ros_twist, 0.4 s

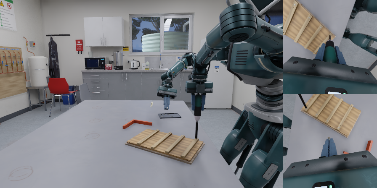R 457 -84 125, 4 61 -79, 96 20 21, 2. L 329 120 180, 0 -1 -100, -100 1 0, 30. Base. Camera 529 948 404, 7 -98 -19, -100 -7 -1

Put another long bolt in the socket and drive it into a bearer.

right_twist: {linear: {x: 0.000, y: 0.000, z: 0.000}, angular: {x: 0.00, y: 0.00, z: 0.00}}
right_gripper: {position: 0.000}
left_twist: {linear: {x: -0.001, y: -0.001, z: -0.002}, angular: {x: 0.00, y: 0.00, z: 0.00}}
left_gripper: {position: 0.000}
cmd_vel: {linear: {x: 0.000, y: 0.000}, angular: {z: 0.000}}
